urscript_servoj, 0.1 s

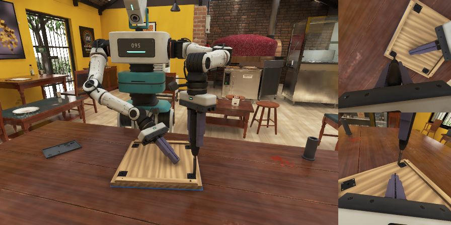R joints 49 -6 -84 58 -149 23 23, 527 249 33, 44 70 -57, 84 -54 0, 2. L joints 82 40 -85 66 -97 87 -25, 584 321 150, 3 3 -100, -77 -64 -4, 30. Torso joints 391. Base. Camera 1166 294 440, -94 -11 -31, -11 99 1
servoj([0.8602, -0.1011, -1.4697, 1.0187, -2.6041, 0.4030, 0.4015]) # right
rq_move(252) # right
servoj([1.4346, 0.7008, -1.4868, 1.1458, -1.6991, 1.5139, -0.4288]) # left
rq_move(196) # left
set_torso([0.391])
set_base([0.000, 0.000, 0.0000])

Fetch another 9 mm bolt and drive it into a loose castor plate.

servoj([0.8613, -0.1041, -1.4749, 1.0100, -2.5956, 0.4056, 0.3988]) # right
rq_move(254) # right
servoj([1.4328, 0.6964, -1.4800, 1.1217, -1.6828, 1.5191, -0.4499]) # left
rq_move(253) # left
set_base([0.000, 0.000, -0.0001])
